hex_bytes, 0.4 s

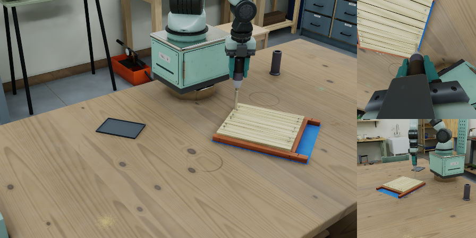R 204 595 1340, 0 100 1, -100 0 -2, 36. Camera 778, 0 50 87, 100 0 0

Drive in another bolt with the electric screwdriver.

8FC86F802800800800B87
